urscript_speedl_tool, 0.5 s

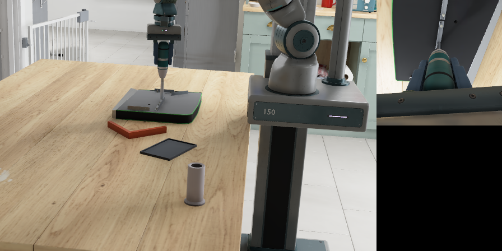R -67 413 2078, 0 100 0, -99 0 -13, 36. Base. Camera 581, 1 29 96, 100 -4 0

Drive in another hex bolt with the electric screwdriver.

speedl(in_tool([-0.010, -0.001, -0.019, 0.00, 0.00, 0.00]), a=5)
rq_move(195)
set_base([0.000, 0.000, 0.000])
